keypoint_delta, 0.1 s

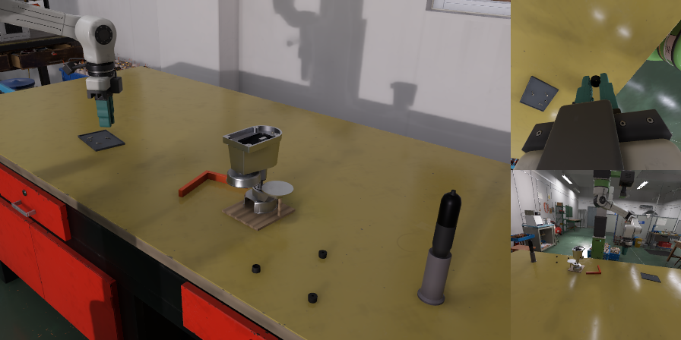R -379 428 1198, 0 100 0, -5 0 -100, 16. Base. Camera 1346, 1 43 90, 100 -2 0

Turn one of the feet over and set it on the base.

R542478484504501491499500504
